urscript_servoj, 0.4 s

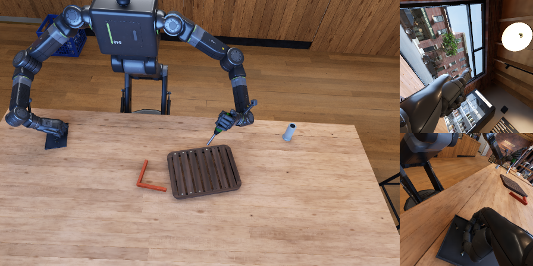R joints 38 51 -42 76 98 -91 -84, 385 -318 757, -20 -3 -98, -16 99 1, 0, tips 17 41 105, 19 55 107, 6 44 71, -10 40 63, -21 39 57. L joints 23 64 -41 62 28 84 146, 431 429 1019, -7 -88 47, -95 -8 -29, 0, tips 65 -95 79, 22 -35 69, 5 -32 66, -11 -28 60, -28 -39 73. Torso joints 284. Base. Camera 1212 330 1881, -61 3 -79, -2 100 6
servoj([0.6572, 0.8821, -0.7366, 1.3262, 1.7041, -1.5882, -1.4691]) # right
rq_move(255) # right
set_thumb([0.017, 0.041, 0.105]) # right
set_index([0.019, 0.055, 0.107]) # right
set_middle([0.006, 0.044, 0.071]) # right
set_ring([-0.010, 0.040, 0.063]) # right
set_little([-0.021, 0.039, 0.057]) # right
servoj([0.4005, 1.1246, -0.7178, 1.0872, 0.4853, 1.4717, 2.5506]) # left
rq_move(255) # left
set_thumb([0.065, -0.095, 0.079]) # left
set_index([0.022, -0.035, 0.069]) # left
set_middle([0.005, -0.032, 0.066]) # left
set_ring([-0.011, -0.028, 0.060]) # left
set_little([-0.028, -0.039, 0.073]) # left
set_torso([0.284])
set_base([0.000, 0.000, 0.0000])

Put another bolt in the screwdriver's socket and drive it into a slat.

servoj([0.6582, 0.8909, -0.7342, 1.3453, 1.7050, -1.5947, -1.4525]) # right
set_thumb([0.018, 0.043, 0.105]) # right
set_index([0.019, 0.052, 0.107]) # right
set_middle([0.006, 0.044, 0.068]) # right
set_ring([-0.010, 0.041, 0.061]) # right
set_little([-0.021, 0.040, 0.055]) # right
servoj([0.4012, 1.1260, -0.7174, 1.0876, 0.4842, 1.4723, 2.5493]) # left
set_thumb([0.064, -0.095, 0.079]) # left
set_index([0.022, -0.037, 0.063]) # left
set_middle([0.005, -0.035, 0.060]) # left
set_ring([-0.012, -0.030, 0.057]) # left
set_little([-0.028, -0.039, 0.070]) # left
